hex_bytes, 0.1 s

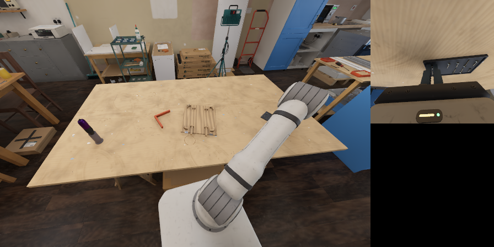R 676 656 588, 42 84 35, -64 0 77, 6. Base. Head -14 48. Camera 675, 0 74 67, 100 0 0

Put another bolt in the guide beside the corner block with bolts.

7D18107A57F97FD7F3FFA800800800800800
